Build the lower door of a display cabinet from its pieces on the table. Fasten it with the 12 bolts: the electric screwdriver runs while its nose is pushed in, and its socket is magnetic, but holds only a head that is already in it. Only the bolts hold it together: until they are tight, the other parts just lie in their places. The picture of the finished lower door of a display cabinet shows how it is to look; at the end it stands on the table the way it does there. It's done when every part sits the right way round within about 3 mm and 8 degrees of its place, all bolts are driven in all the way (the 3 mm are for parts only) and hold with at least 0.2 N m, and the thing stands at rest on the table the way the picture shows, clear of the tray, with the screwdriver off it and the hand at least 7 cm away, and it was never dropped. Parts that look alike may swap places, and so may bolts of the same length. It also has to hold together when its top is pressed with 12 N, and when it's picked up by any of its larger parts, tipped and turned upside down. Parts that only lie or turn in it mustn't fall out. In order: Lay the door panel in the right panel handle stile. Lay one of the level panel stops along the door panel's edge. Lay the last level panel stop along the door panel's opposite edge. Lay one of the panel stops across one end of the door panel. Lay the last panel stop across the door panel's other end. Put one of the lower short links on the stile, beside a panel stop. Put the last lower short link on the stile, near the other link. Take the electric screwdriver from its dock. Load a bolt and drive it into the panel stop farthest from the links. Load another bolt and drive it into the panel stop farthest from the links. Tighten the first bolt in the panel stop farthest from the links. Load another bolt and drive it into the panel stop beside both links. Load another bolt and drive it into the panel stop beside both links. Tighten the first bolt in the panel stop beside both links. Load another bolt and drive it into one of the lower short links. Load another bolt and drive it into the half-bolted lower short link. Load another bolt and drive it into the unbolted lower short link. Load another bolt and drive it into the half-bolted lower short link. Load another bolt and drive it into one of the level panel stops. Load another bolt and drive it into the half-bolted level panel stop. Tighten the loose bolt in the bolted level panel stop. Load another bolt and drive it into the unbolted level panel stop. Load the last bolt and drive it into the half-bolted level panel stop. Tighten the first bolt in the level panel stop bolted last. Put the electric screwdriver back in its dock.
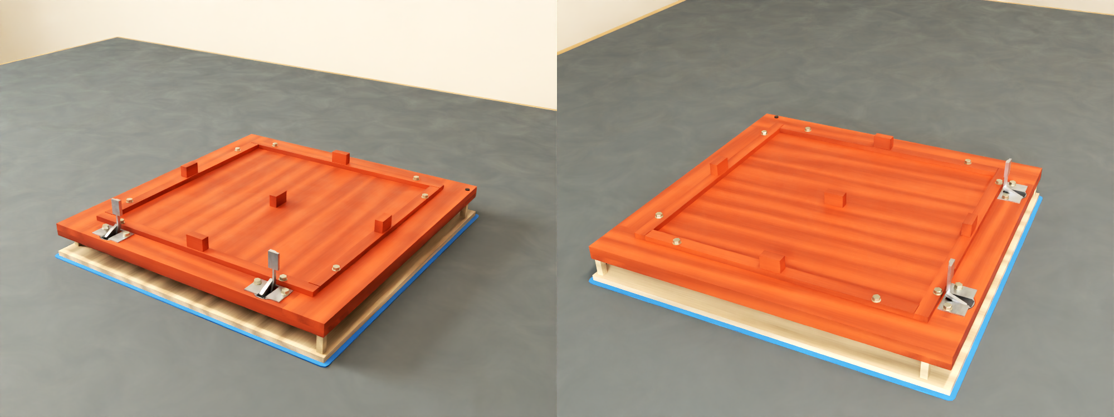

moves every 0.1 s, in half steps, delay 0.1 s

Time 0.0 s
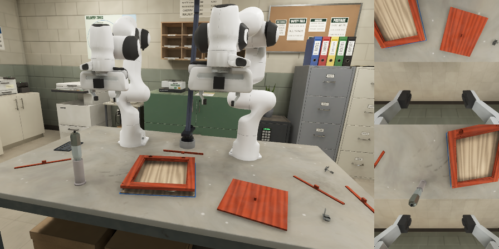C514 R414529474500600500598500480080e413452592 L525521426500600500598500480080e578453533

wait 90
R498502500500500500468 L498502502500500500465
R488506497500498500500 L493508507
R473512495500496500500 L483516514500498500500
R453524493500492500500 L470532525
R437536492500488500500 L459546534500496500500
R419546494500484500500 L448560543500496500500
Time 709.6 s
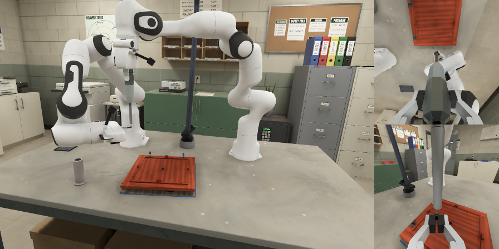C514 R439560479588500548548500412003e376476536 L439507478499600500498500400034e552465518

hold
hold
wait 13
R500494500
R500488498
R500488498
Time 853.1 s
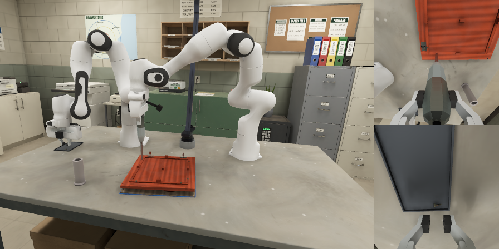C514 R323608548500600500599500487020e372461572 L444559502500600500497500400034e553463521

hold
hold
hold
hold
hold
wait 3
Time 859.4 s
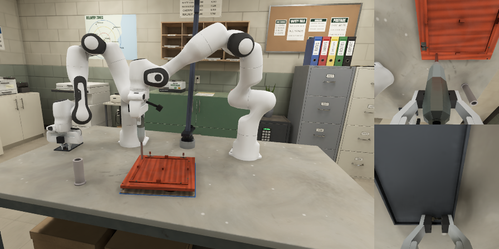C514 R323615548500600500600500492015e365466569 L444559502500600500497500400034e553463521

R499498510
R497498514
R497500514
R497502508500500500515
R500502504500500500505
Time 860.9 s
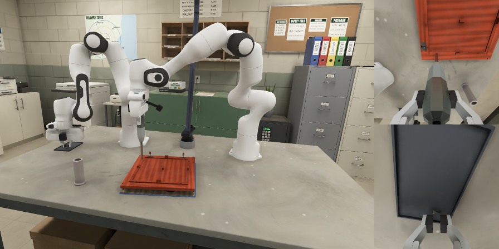C514 R322612551499600500597501523011e367463574 L444559502500600500497500400034e553463521

R504502498500394500500
R502500500500394500500
R504500500500394498500
R504500500500418500500
R506502499500452500500
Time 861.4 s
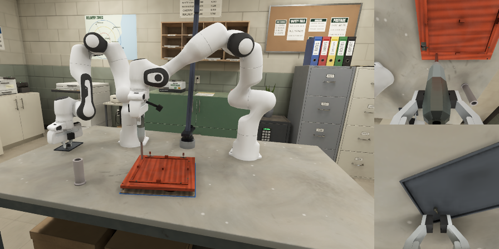C514 R323612551500600500535500594011e366464580 L444559502500600500497500400034e553463521

R504502500498478500500
R502504500498490498500
R502508500500494498500
R504510500500494500500
R502510500
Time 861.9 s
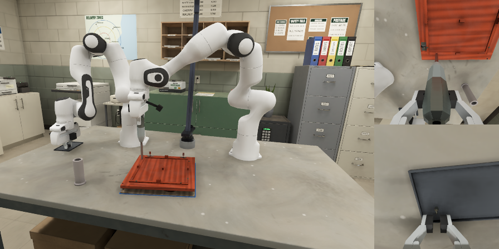C514 R324613550500600499517500599011e364465582 L444559502500600500497500400034e553463521

R500510500500498500500
R500508498
hold
hold
R500500500
hold
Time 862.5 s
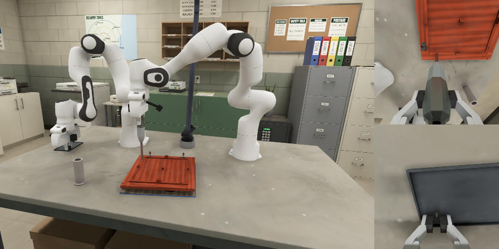C514 R324615550500600499516501599011e362466580 L444559502500600500497500400034e553463521

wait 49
L500506500
hold
L500508500
hold
hold
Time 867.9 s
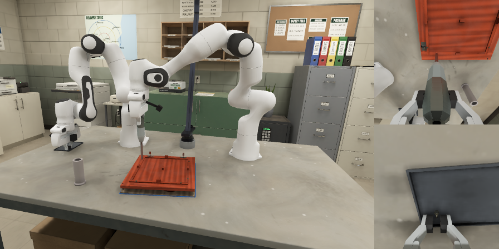C514 R324615550500600499516501599011e362466580 L444559502500600500498500400034e553463520

hold
hold
hold
hold
hold
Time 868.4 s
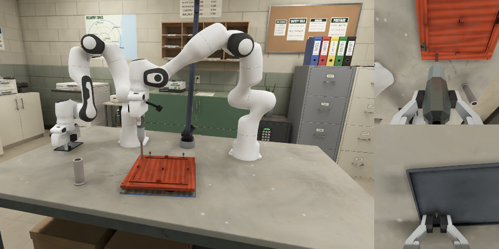C514 R324615550500600499516501599011e362466580 L444559502500600500498500400034e553463520

hold
hold
hold
hold
hold
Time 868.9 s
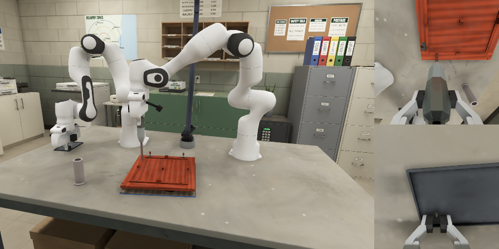C514 R324615550500600499516501599011e362466580 L444559502500600500498500400034e553463520

hold
hold
hold
hold
hold
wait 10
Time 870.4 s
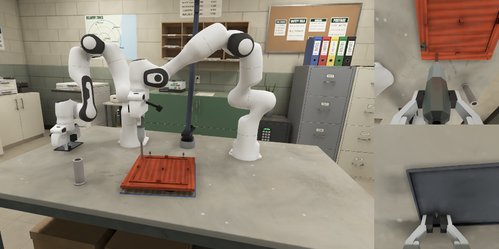C514 R324615550500600499516501599011e362466580 L444559502500600500497500400034e553463520

hold
hold
hold
hold
hold
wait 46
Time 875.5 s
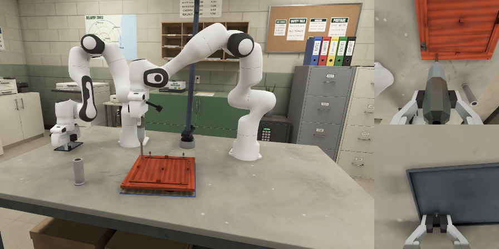C514 R324615550500600499516501599011e362466580 L444559502500600500497500400034e553463520

hold
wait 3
R500500500500500500489 L500502500
L500498500
R500498500 L500490500
R500494500 L500476500
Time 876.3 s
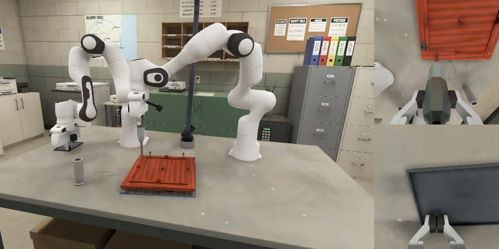C514 R324615550500600499516501599002e362466580 L444559502500600500497500400034e553463520

R500486498500502500500 L500454496
R503474492502506498500 L499434490
R508460481505514493500 L496422480
R517448466511524487500 L493408473
R527444451514532482500 L492402465
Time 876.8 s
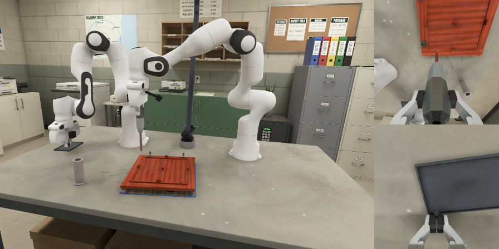C514 R326608548503600502523497597002e368462581 L443545499500600500497500400034e556461524

R540442438518542478500 L492400457
R549442427522548476500 L489402451
R556444420526548475500 L488402445
R561448422528548477500 L486408445
R565452425530548479500 L487420447
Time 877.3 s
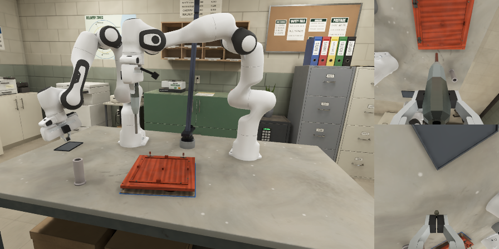C514 R338594530526595515557472577002e384456573 L441519487500600500497500400034e556461523

R569456427532546479500 L487438455
R571460427536544480500 L491458467
R573464428538544482500 L494476480
R576468432541542484500
R578470432543542484500e454522480
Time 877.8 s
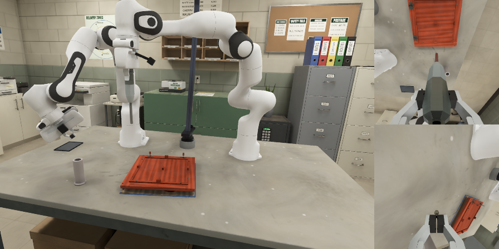C514 R357583511549582528575444534002e383457568 L439506478500600500498500400034e551465518

R582472434545540485500
R584474437547536487500
R586476439549534487500
R589478441551532489500
R591478445553530491500e462536460
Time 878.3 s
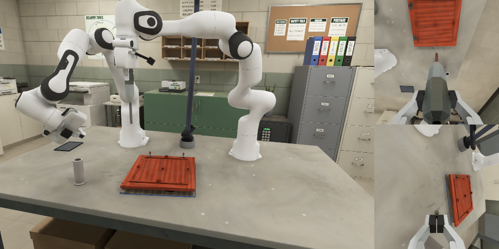C514 R379575494569562538571433480002e374463561 L439507478500600500497500400034e551465518

R593480448553528491500
R594482452555526490500
R598482458556522492500
R601484464558518492500
R603486468558516494500
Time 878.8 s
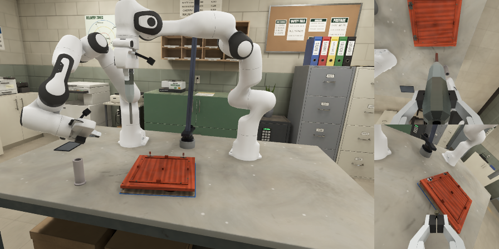C514 R405569482582535546558451435002e368472549 L439507478500600500498500400034e551465518

R604488476560514494500e493536454
R603484482558510494500
R598484490554508495500
R586482497546506497500
R565482504532504499500
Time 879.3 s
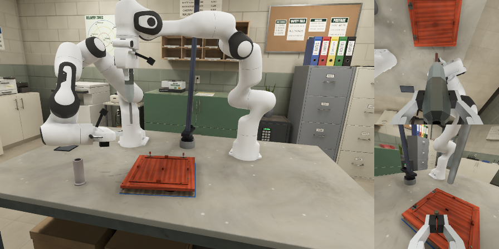C514 R431564477587507549549489414002e368479538 L439507478500600500498500400034e551465518

R545484506520502498500
R525490506
R511494505
hold
R500500500
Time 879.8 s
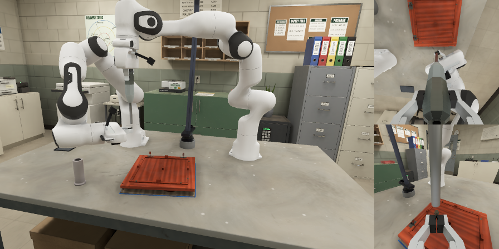C514 R440561478588500548548499412002e371479536 L439507478500600500498500400034e551465518

hold
hold
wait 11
R500500500500500500509
R500494500
R500488502
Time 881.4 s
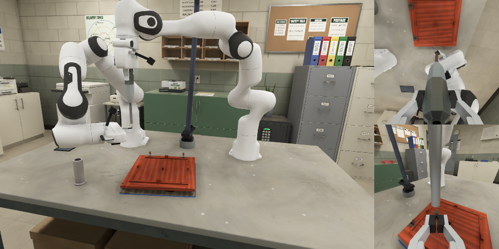C514 R440561478588500548548500412002e371479536 L439507478500600500498500400034e551465518

R500484502500500500509
R500486502
R498488500
R498492500
R500494500500500500509
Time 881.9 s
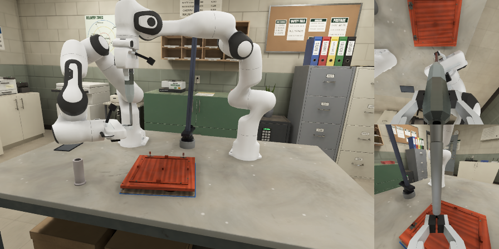C514 R440557478588500548548500412003e372476538 L439507478500600500498500400034e551465518

R500494500
R500494500
hold
hold
hold
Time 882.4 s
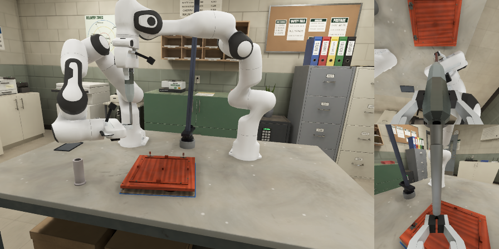C514 R440556478588500548548500412003e372476538 L439506478500600500498500400034e551465518

hold
hold
hold
hold
hold
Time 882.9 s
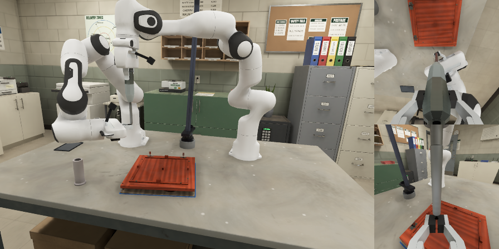C514 R440556478588500548548500412003e372476538 L439506478500600500498500400034e551465518

hold
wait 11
L500500500500516500500
L500500500500544500500
L500500502500566500500e505502487
R500498500 L500502502500576500500
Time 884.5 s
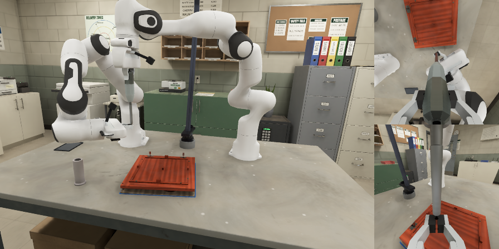C514 R440556478588500548548500412003e372476538 L439506478500600500482500402034e551465517

L500502500500534500500
L500500498500464500500
L500500498500414500500
L500500498500396500500
L500500498500398500500
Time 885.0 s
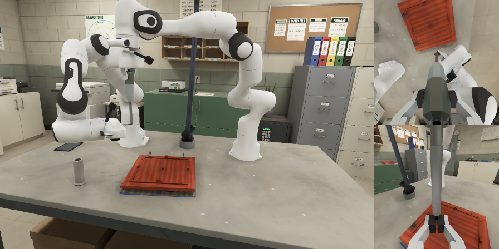C514 R440556478588500548548500412003e372476538 L439506478500600500482500402034e551466516

L500502498500408500500
L498502498500456500500
L498502500500522500500
L498502502500562500500
L500502502500570500500
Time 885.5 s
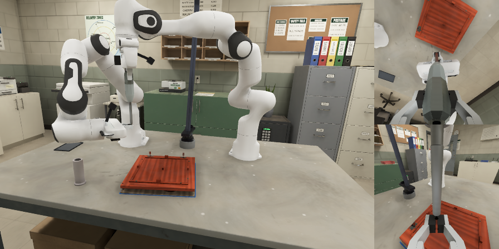C514 R440556478588500548548500412003e372476538 L438506478500600500533500406034e550466518

L500502500500550502500
hold
hold
L498500502498500500500
hold
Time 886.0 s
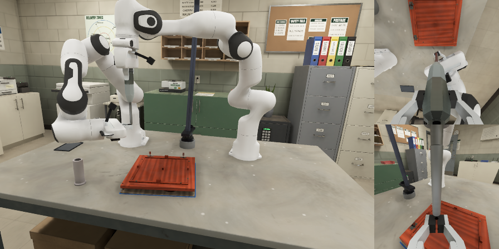C514 R440556478588500548548500412003e372476538 L438506478500600501498501400034e551466517

L500502500
hold
hold
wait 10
R500500500
R500502500
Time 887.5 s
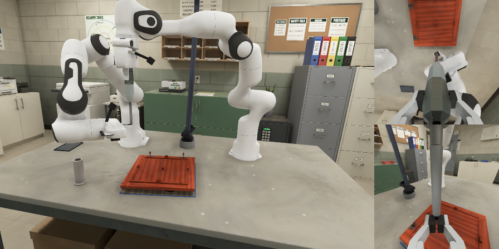C514 R440556478588500548548500412003e372476538 L438506478500600500498500400034e551465517

R500508500
R500514500
R500516500
R500512500
R500506500
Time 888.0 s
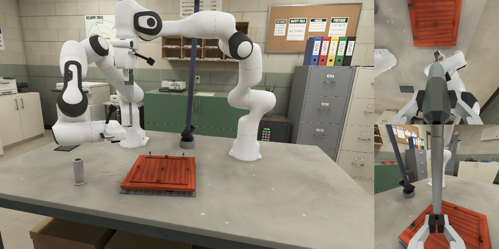C514 R440559478588500548548500412003e371477537 L438507478500600500498500400034e551465517

R500504500
hold
hold
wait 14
R498494498e494502505
R496488498
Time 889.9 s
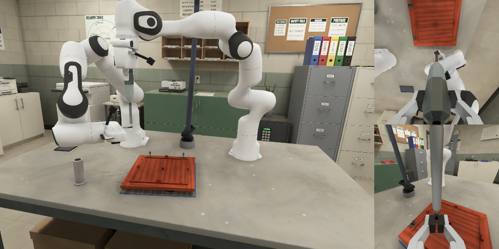C514 R440560478588500548548500412003e371478537 L438507478500600500498500400034e551465517

R496488498
R500490500
R500494500
R500494500
R500494500
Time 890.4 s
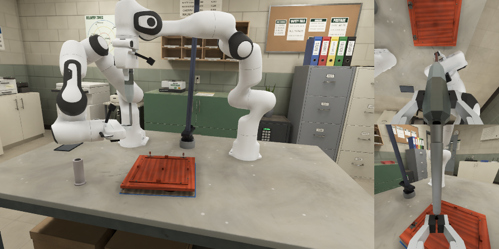C514 R439557478588500548548500412003e371477538 L438507478500600500498500400034e551465517

hold
R500496500
R500496500
L500500500
hold
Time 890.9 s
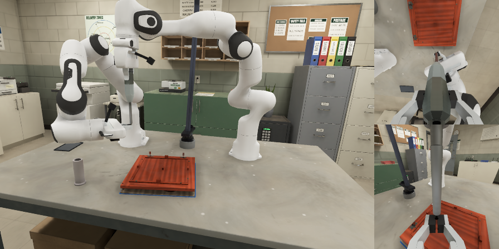C514 R439557478588500548548500412003e371476538 L438506478500600500498500400034e551465517

hold
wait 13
L500502500500502500500
L500500500500522500500
L500500502500548500500
L500502502500568500500
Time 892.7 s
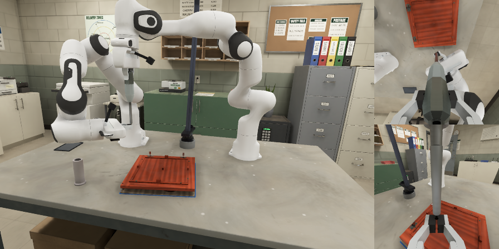C514 R439556478588500548548500412003e371476538 L438506478500600500486500401034e551465517

L502502502500574500500
L502502500500522500500
L500500498500452500500
L500500498500408500500
L500502498500394500500
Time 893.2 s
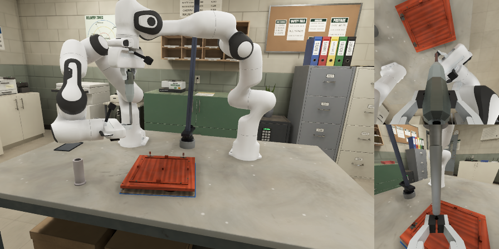C514 R439556478588500548548500412003e371476538 L439506478500600500476500403034e551465517

L500500498500400500500
L500500498500414500500e498502498
L500500500500470500500
L500500500500534500500
L498498502500566500500
